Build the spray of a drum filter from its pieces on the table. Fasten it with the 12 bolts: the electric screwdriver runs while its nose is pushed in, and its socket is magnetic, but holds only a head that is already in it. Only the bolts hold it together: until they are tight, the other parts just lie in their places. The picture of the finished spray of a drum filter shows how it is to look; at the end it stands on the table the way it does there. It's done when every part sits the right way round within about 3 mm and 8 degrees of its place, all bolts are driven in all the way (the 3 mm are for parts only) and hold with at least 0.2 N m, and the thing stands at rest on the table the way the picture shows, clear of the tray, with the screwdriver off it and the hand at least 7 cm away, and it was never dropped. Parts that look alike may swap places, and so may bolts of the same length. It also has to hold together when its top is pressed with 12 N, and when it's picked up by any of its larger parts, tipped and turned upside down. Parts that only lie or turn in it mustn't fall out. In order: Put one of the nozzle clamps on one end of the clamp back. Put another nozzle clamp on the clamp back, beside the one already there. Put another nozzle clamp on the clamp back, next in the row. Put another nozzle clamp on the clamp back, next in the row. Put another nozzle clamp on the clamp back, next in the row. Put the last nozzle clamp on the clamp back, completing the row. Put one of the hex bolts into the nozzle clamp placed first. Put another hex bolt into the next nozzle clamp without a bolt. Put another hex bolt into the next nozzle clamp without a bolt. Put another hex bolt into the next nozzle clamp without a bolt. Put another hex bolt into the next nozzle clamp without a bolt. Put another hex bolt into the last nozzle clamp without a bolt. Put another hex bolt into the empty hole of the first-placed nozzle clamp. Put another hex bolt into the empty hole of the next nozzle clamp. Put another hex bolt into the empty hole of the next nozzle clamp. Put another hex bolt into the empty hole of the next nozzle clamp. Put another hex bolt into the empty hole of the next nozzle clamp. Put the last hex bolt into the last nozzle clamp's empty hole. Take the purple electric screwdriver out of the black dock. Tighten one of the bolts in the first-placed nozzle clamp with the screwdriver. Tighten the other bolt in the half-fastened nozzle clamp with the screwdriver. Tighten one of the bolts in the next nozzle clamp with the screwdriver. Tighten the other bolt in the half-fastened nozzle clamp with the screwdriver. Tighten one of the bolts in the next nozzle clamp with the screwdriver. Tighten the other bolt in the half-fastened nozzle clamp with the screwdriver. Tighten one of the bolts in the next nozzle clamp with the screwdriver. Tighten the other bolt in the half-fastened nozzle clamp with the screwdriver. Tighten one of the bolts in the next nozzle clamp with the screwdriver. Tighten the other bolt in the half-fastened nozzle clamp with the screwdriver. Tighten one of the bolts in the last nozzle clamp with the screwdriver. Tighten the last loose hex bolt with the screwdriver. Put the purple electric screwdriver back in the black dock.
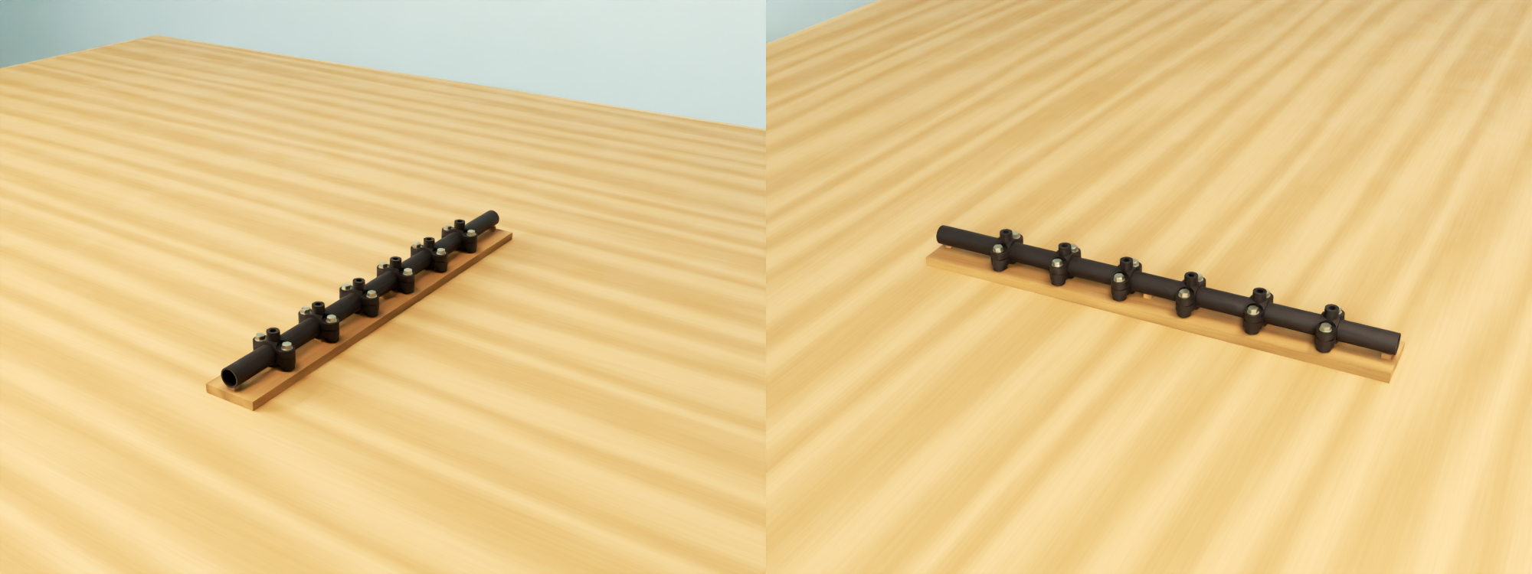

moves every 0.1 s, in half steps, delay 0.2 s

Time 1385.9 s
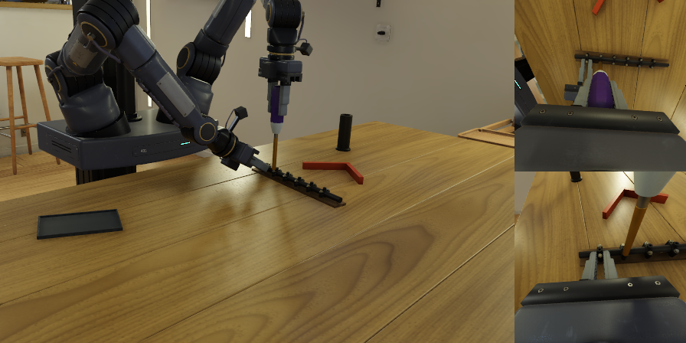C518 R512598559567553552560501420011e431507499 L517559549499600500561500421031e502470620

L498506501
hold
hold
L500506503
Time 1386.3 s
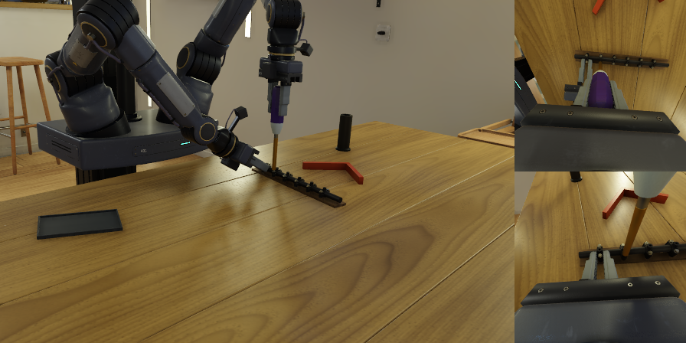C518 R512598559567553552560501420011e431507499 L517560549499600500561501421031e502470619

hold
hold
L498506501
hold
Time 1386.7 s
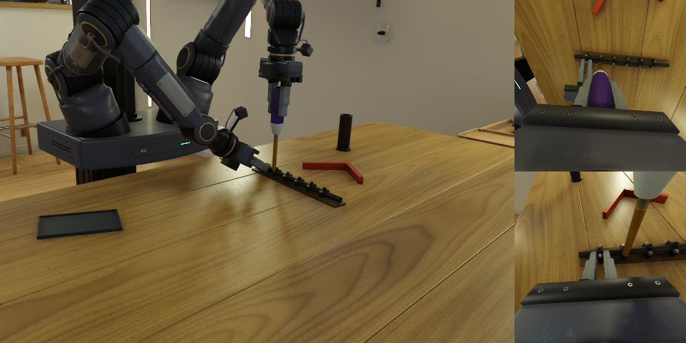C518 R512598559567553552560501420011e431507499 L517560549499600500561501421031e502470619

L498506501
hold
L500506503
hold
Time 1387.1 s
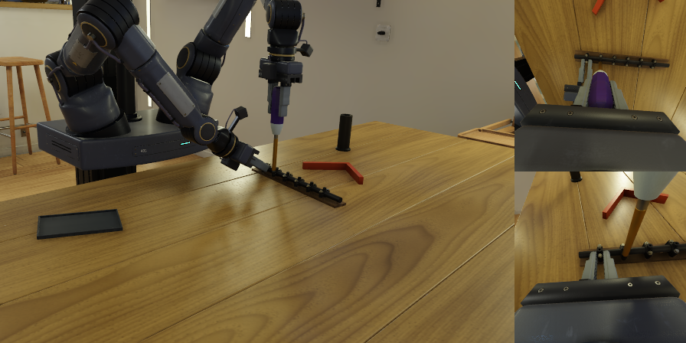C518 R512598559567553552560501420011e431507499 L517560549499600500561501421031e502470619

L500506503
hold
L498506501
hold
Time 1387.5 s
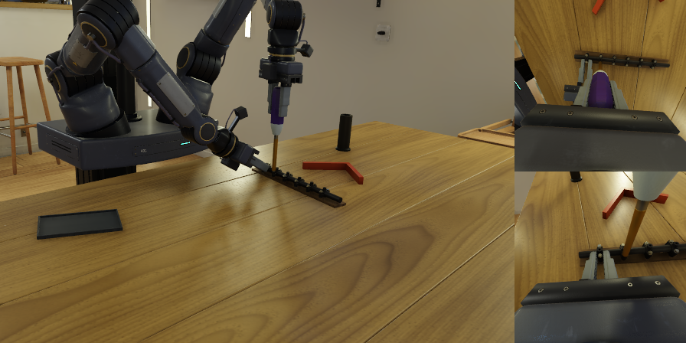C518 R512598559567553552560501420011e431507499 L517560549499600500561501421031e502470619

L498506501
hold
L500506503
hold
